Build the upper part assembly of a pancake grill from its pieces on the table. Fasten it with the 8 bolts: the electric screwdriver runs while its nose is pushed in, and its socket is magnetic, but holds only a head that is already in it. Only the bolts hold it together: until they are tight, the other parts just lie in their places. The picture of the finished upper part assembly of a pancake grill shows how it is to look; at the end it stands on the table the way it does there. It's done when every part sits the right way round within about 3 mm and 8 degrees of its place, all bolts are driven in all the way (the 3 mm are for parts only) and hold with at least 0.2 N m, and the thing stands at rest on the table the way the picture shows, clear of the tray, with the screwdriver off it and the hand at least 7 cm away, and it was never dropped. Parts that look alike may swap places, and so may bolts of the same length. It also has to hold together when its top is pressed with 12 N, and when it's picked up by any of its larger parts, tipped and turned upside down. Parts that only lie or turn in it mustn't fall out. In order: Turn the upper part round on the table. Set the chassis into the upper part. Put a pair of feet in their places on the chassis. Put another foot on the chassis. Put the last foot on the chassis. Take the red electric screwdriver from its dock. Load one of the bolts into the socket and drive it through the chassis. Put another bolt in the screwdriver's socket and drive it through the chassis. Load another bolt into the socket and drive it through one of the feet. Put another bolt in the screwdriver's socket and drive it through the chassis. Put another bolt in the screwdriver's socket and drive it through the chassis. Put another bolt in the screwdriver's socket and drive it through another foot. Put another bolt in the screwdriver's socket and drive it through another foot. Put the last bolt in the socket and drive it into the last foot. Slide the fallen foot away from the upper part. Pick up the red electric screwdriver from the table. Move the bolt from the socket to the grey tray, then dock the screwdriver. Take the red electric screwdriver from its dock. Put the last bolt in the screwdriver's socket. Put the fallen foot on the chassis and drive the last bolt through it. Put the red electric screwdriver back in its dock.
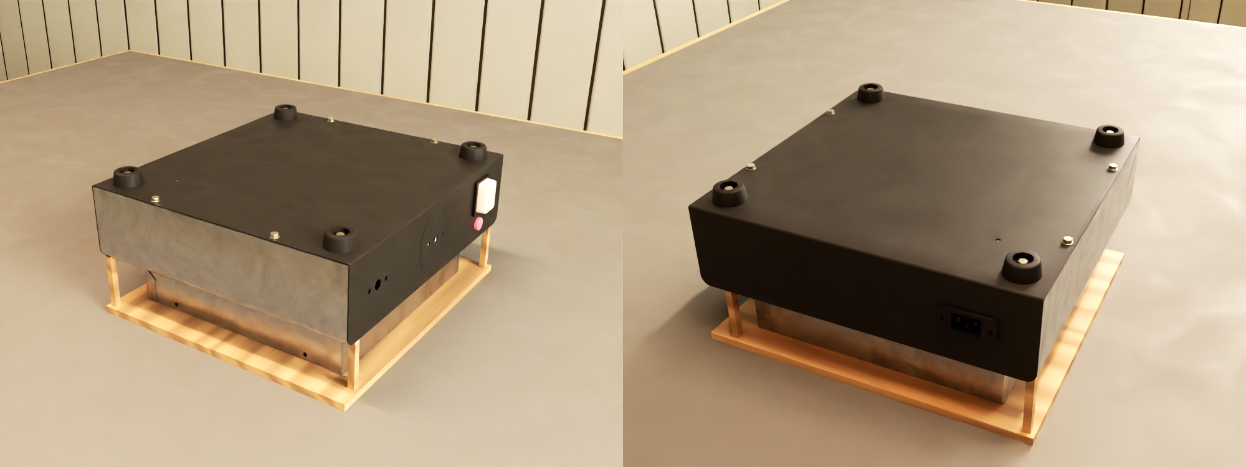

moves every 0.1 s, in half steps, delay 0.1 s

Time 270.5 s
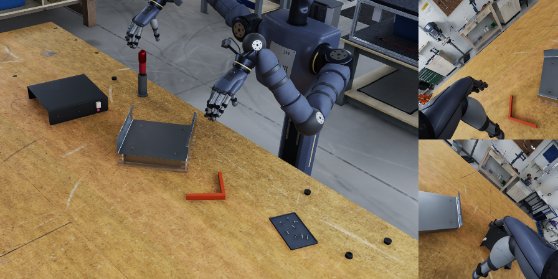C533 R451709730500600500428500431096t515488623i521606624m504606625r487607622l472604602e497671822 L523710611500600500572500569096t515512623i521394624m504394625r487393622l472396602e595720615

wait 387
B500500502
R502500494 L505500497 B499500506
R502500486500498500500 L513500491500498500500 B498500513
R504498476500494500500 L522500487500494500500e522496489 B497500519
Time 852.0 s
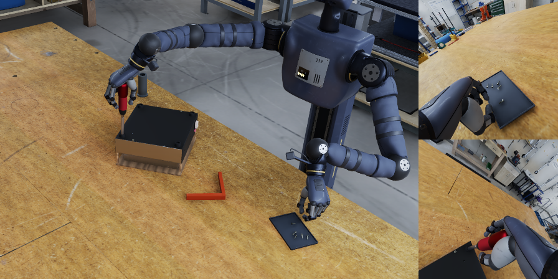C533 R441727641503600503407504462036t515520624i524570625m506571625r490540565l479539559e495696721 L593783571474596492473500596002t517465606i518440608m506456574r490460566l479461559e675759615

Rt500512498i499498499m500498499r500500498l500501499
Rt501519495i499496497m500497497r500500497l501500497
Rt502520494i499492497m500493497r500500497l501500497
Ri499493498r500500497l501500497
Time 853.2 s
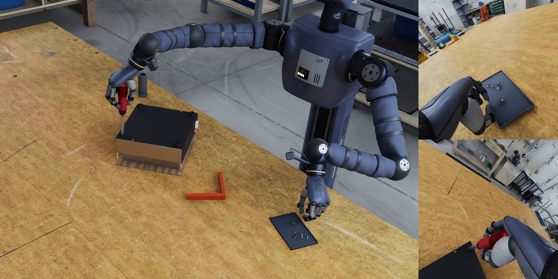C533 R441727641503600504407504462022t515528623i524566624m506566624r490541558l479540552e495696721 L593783571474596492473500596002t517465606i518440608m506456574r490460566l479461559e675759615

hold
Rl500501499
Rr499501499
hold
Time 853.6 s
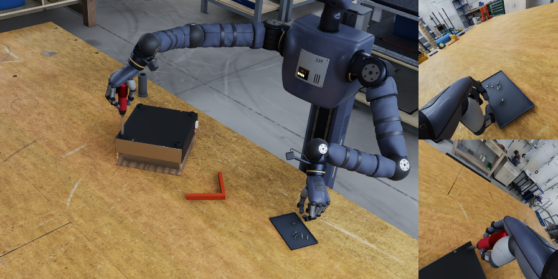C533 R441727641503600504407504462022t515528623i523566624m506566624r490542556l479541551e495696721 L593783571474596492473500596002t517465606i518440608m506456574r490460566l479461559e675759615

Rr499502499
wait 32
Rt502519494
hold
hold
hold
hold
hold
hold
hold
hold
hold
hold
hold
hold
hold
hold
hold
L496504499500498500500
L495508496500496500500
L488512497500492500500
L483516495500488500500
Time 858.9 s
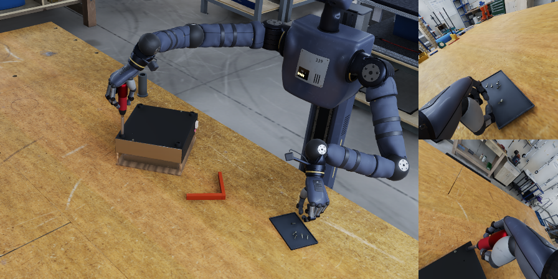C533 R441727641503600504407504462022t515528623i524566624m506566624r490543556l478542551e495696721 L593783571474596492471500596002t517465606i518440608m506456574r490460566l479461559e674759615

L479520492500486500500
L480522490500486500500
L485520494500490500500
L491516495500494500500
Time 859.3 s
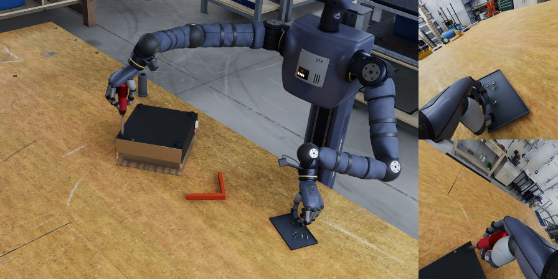C533 R441727641503600504407504462022t515528623i524566624m506566624r490543556l478542551e495696721 L589788570475596490462500593002t517465606i518440608m506456574r490460566l479461559e668762616

L494512498
L498510499500498500500
hold
R500500500 L502506501
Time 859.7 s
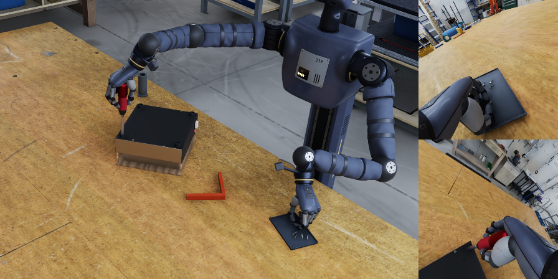C533 R441727641503600504407504462022t515528623i524566624m506566624r490543556l478542551e495696721 L587790569475596489460500591002t517465606i518440608m506456574r490460566l479461559e666763617

hold
Lt500501501
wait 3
Li499500501
Lt500497501i500504501
hold
Lt500496500i501505500
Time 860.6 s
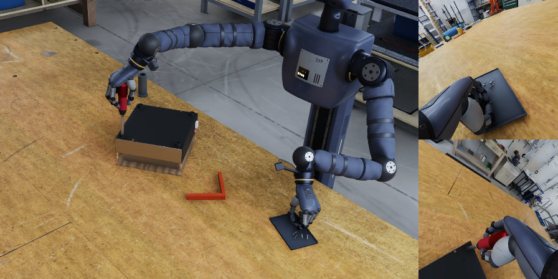C533 R441727641503600503407504462022t515528623i524566624m506566624r490543556l478542551e495696721 L587790569475596489459500591000t518464606i518442608m506456574r490460566l479461559e666763617

L500508500i501505500
Li501505500
Lt500502500
Lt500499499i500503499
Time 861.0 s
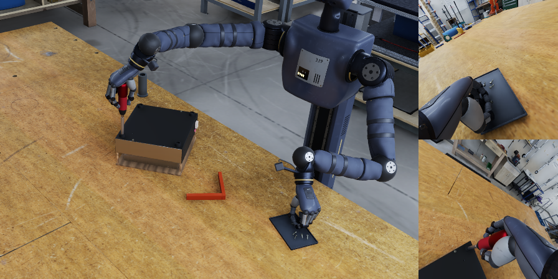C533 R441727641503600503407504462022t515528623i524566624m506566624r490543556l478542551e495696721 L587790569475596489459500591000t518461606i520448608m506456574r490460566l479461559e666763617

Lt500497498i500503498m500500497r500499498l500499498
Lt500495498i500504498r500500497l501500497
Lm500500497l501500497
Lt501494498i501505498m500500497r500500497l501500498
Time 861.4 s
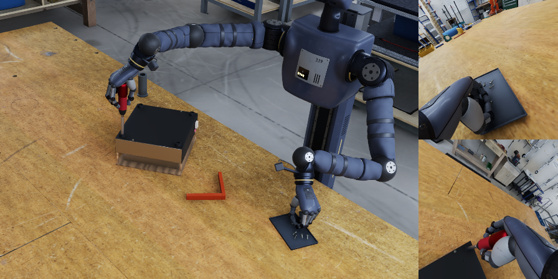C533 R441727641503600503407504462022t515528623i524566624m506566624r490543556l478542551e495696721 L587790569475596489459500591000t518461605i519448607m506456571r490460564l479461557e666763617

L501504502i501506497m500500497r500500497l500500498
L500500500t501493497m500500497l500500498
Rm500494498 L500496500t501493496i502507496m500500497r500500497l500500498
L500490500t501492496m500500497l500499498
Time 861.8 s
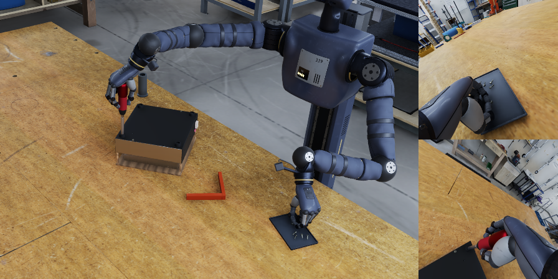C533 R441727641503600503407504462022t515528623i524566624m506566624r490543556l478542551e495696721 L587790569475596489459500591000t518461606i519448608m506456568r490460561l479461555e666763617

L499482502i501508495m500500497r500499498
L499480502t501491495m500500497r500499498l500499498
L500484500m500499498
L500490500i502509494r500499498l500499499
